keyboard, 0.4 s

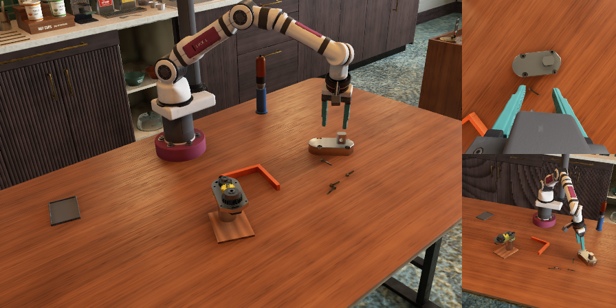R 281 606 1247, 5 96 27, 94 4 -33, 50. Camera 737, -3 49 87, 100 5 0

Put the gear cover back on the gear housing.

> d28 f16 w31 i1 q9 l2
